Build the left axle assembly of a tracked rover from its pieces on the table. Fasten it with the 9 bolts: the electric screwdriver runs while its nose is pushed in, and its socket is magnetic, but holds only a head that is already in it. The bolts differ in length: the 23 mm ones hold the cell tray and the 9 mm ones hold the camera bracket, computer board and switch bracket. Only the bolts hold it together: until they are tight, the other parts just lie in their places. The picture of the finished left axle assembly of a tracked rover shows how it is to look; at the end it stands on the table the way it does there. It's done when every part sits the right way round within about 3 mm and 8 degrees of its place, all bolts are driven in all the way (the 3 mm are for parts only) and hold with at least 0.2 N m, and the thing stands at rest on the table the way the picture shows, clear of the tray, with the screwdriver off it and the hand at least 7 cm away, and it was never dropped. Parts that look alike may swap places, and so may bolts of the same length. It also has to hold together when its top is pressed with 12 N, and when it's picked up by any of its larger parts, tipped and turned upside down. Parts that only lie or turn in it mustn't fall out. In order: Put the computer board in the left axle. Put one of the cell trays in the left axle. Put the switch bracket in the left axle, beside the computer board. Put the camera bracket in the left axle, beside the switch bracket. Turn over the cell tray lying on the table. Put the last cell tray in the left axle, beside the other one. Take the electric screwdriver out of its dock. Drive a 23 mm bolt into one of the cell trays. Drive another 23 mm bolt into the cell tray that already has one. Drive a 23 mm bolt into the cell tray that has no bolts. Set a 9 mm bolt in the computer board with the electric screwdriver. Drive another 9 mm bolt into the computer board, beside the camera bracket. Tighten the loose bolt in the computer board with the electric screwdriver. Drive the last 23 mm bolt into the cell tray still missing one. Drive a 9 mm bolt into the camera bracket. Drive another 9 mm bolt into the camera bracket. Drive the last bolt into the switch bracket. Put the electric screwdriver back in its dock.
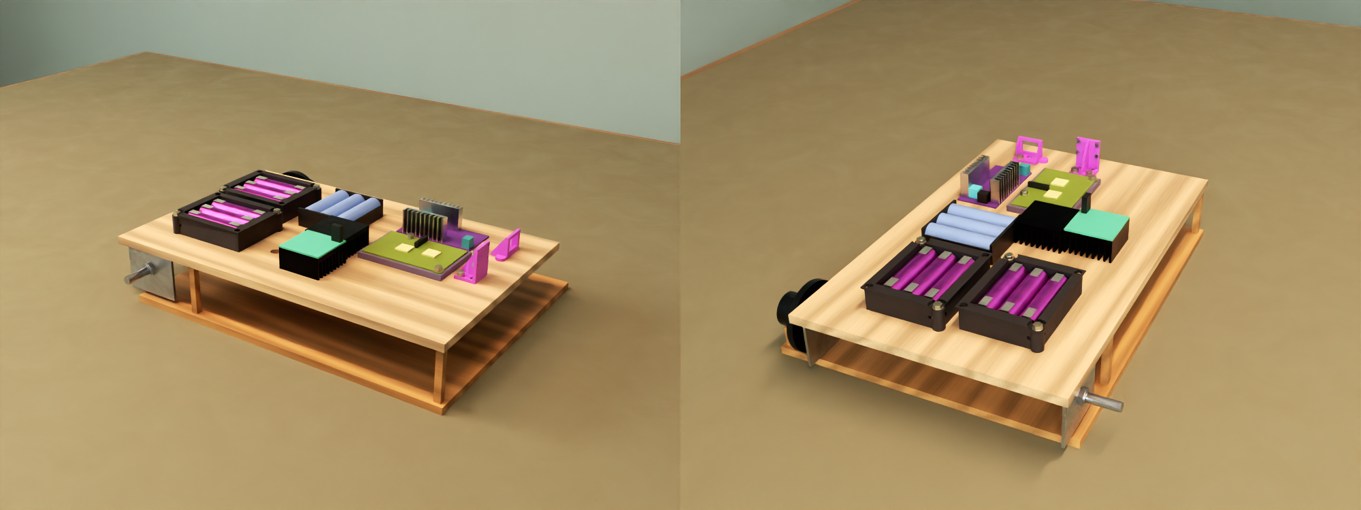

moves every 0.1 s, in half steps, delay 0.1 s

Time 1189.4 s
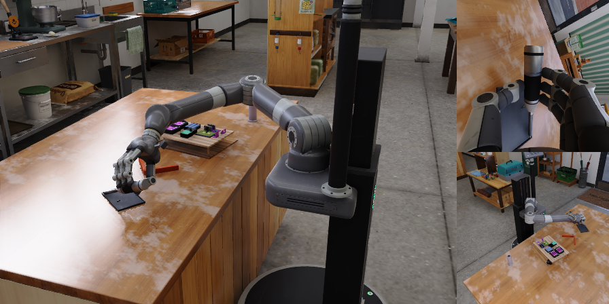C523 R418668578476554419437428471027t500473676i530523678m500524677r470524677e520622684

R498496496519488485500
R498494494525484481500
R498494494527484481500
R496494494527484481500
R496494494527484479500
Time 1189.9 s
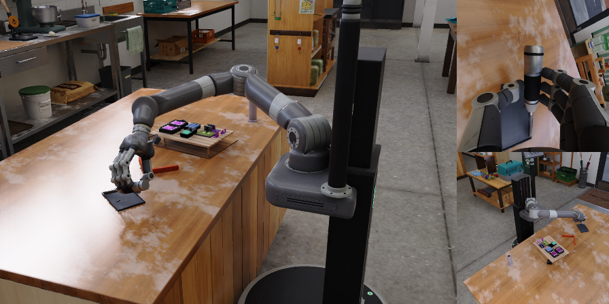C523 R418668577492570429433444452027t500473676i530523678m500524677r470524677e510608675

R496494496529484479500
R494496496527484481500
R492496498523486483500
R494498500521488485500
R496498498521490485500
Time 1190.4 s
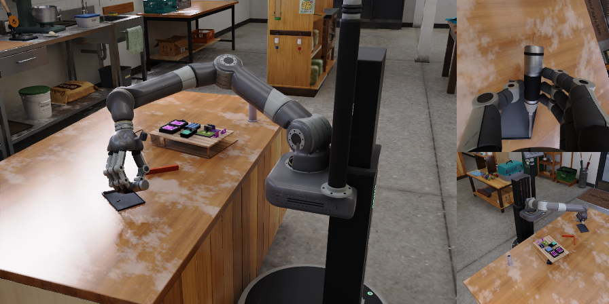C523 R417668577515584448433470432027t500473676i530524678m500524677r470524677e495596656

R496498498521488485500e457492440
R494498496521488485500
R496500496521488485500
R496500496521488485500
R494498498521488485500
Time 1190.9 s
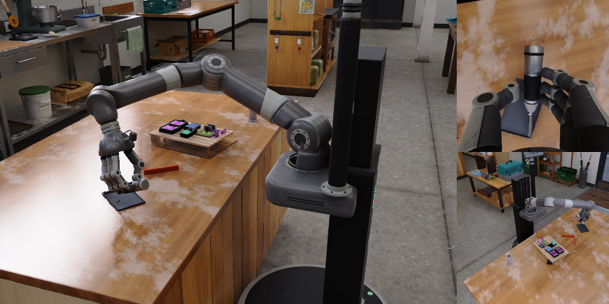C523 R417668576532589468439493421027t500473676i530524678m500524677r470524677e484594640

R496498498521488487500
R496502496519488487500
R496502496519488487500
R496502496517490489500
Rr500487496
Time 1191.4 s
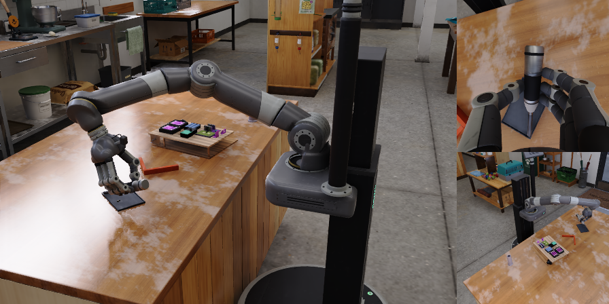C523 R416668576546588488448516416027t500473676i530524678m500524677r470524677e476595620

R500500502
R504496500
R508494496
R512490493
R508484492500500498500
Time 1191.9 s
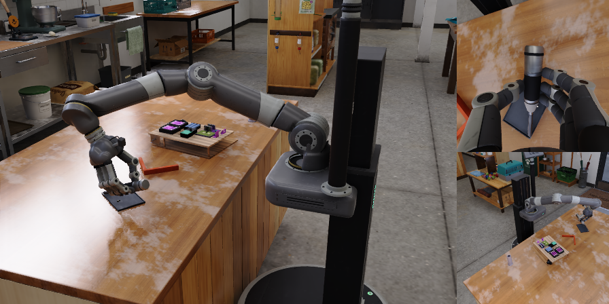C523 R417668575548587492450520416027t500473676i530524678m500524677r470524678e475595617

R494480490498500494500
R481480489496500492500
R477484489494500492500
R483488489496500494500
R492494494
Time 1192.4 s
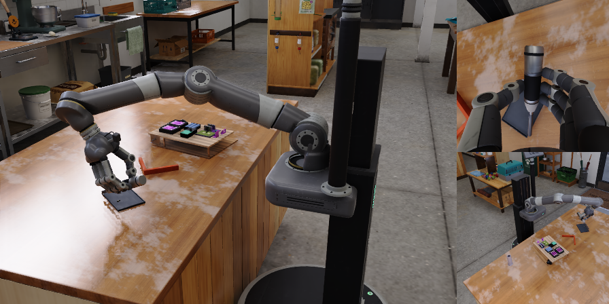C523 R414663572552585490451520415027t500473676i530524678m500524677r470524678e473598610

hold
R500496502500500500500
hold
R500498500
hold
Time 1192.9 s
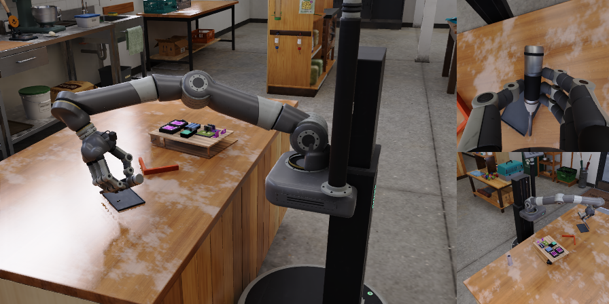C523 R413662572553584489451520415027t500473676i530524678m500524677r470524678e472599607

hold
hold
hold
hold
hold
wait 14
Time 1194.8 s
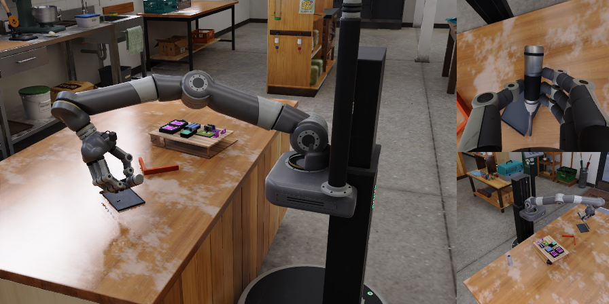C523 R413662572553584489451520415027t500473676i530524678m500524677r470524678e472599607

hold
hold
hold
hold
hold
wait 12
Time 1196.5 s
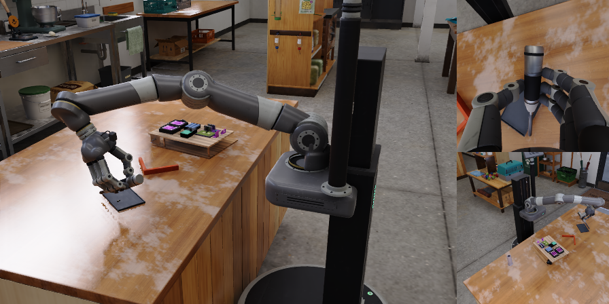C523 R413662572553584489451520415027t500473676i530524678m500524677r470524678e472599607

hold
hold
hold
hold
hold
hold
hold
hold
Rm500486495
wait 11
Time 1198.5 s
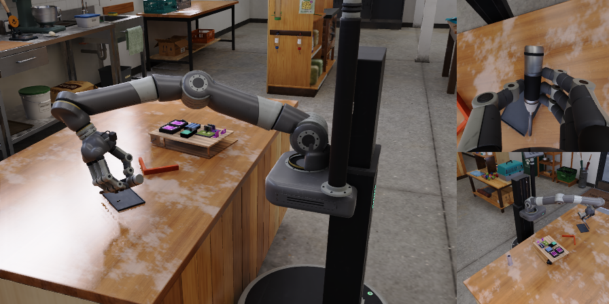C523 R413662572553584489451520415027t500473676i530524678m500524677r470524678e472599607

hold
hold
hold
hold
hold
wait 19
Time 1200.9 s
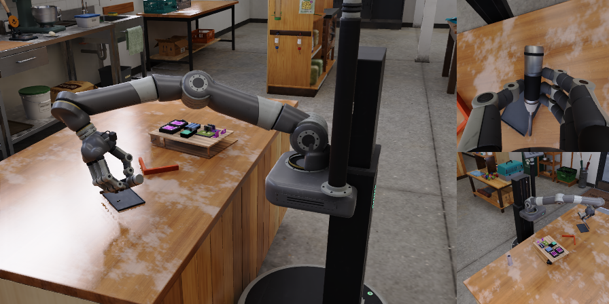C523 R413662572553584489451520415027t500473676i530524678m500524677r470524678e472599607

hold
hold
hold
hold
hold
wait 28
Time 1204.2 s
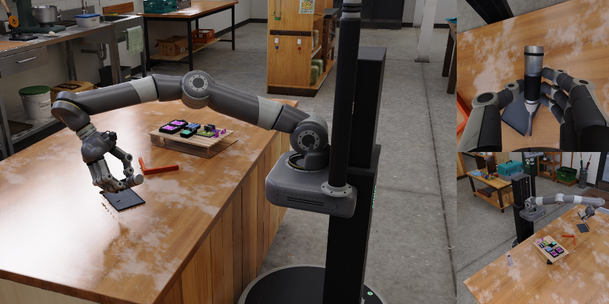C523 R413662572553584489451520415027t500473676i530524678m500524677r470524678e472599607

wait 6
R500496500
R500494500
R502488502
R504480502
R512480509500502506500
R527492517503502514500
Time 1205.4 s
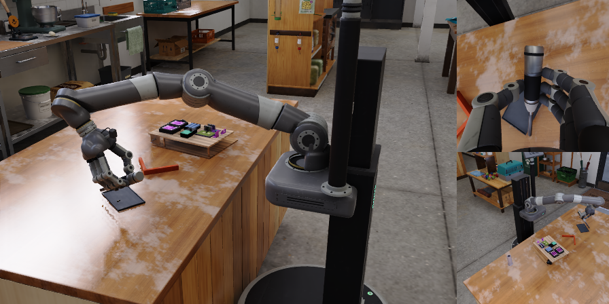C523 R414660572553584489451520415027t500473676i530524678m500524677r470524678e472598607

R539502524503504518500e547446594
R543514524503506520500
R545522526503508522500
R551526528505508524500
R555528529505510526500
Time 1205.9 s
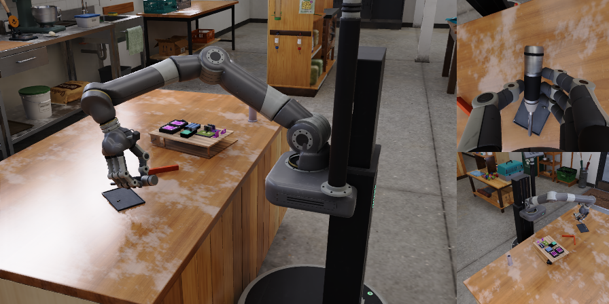C523 R425664578536593491444514419027t500473676i530524678m500524677r470524678e485585629

R560534531505510528500
R566538535507512530500e583456564
R566540531509512530500
R555538525507510524500
R541532518505508516500
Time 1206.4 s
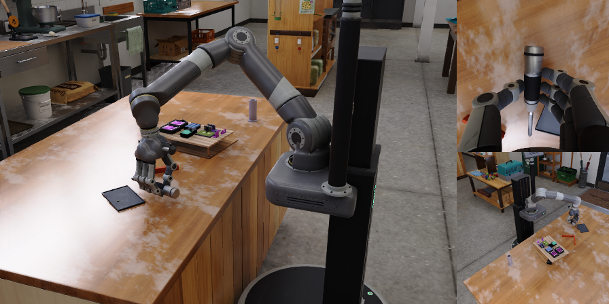C523 R441675587509600496433503426027t500473676i530524678m500524677r470524678e506572647

R522522509502504508500
R510514504
R502508502500500500500
hold
hold
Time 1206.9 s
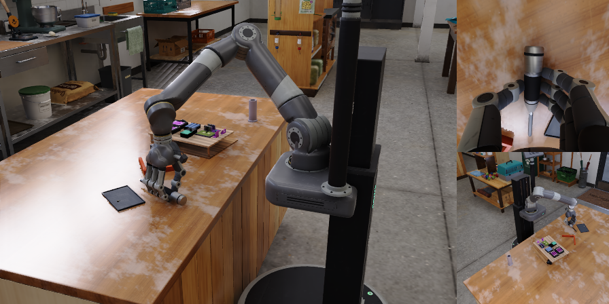C523 R445681589503600497431500428027t500473676i530524678m500524677r470524678e512569649

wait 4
R500500500t500524490i500487496m500487496r500487496
Rt500511496i500494498m500494498r500494498
Rt500499500i500501500m500501500r500501500
Rt500498500i500502500m500502500r500502500
Rt500498500i500503500m500503500r500503500
Rt500497500i500504500m500504500r500504500
Rt500497500
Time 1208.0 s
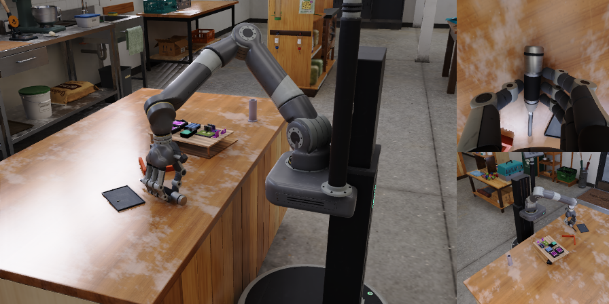C523 R445681589503600497431500428033t500470676i530526678m500526677r470527678e512569649

Rt500497500m500501500
Ri500502500m500501500
Rt500499500r500501500
Rm500501501
Rr500501500
Rm500501500
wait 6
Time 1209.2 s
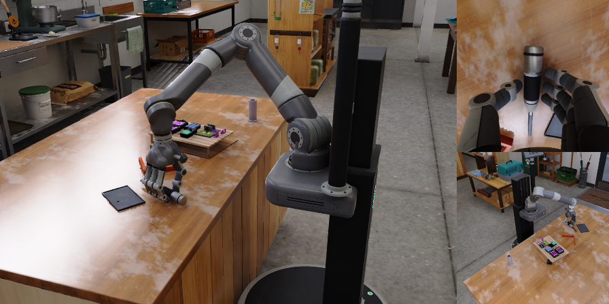C523 R445681589503600497431500428040t500467676i530530678m500530678r470530678e512569649

hold
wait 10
R500504500504500504500
R500506502506498506500
hold
hold
